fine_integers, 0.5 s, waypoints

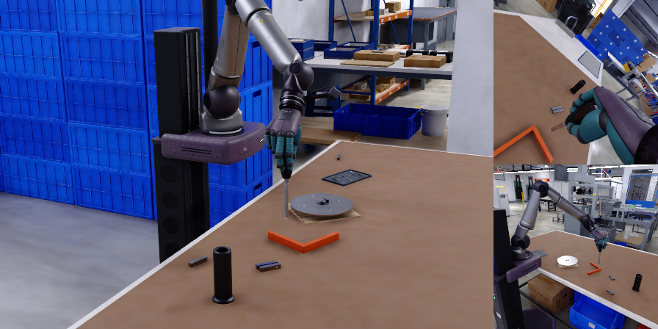R 449 -387 223, 2 -10 -100, 8 -99 10, 19, tips 15 31 124, 24 63 124, 6 67 124, -10 43 56, -22 42 51. Base. Camera 1031 -1799 682, -42 86 -29, 90 44 -1
44926,-38732,22257,30415,1199,221,1915,1473,3074,12369,2361,6256,12439,558,6722,12446,-1011,4284,5595,-2197,4190,5105,0,0,0

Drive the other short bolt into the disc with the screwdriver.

42644,-17631,23088,30498,1194,250,443,1591,5763,11278,2163,5070,11965,559,5129,11765,-1036,4261,5566,-2157,4196,5114,5,13,0
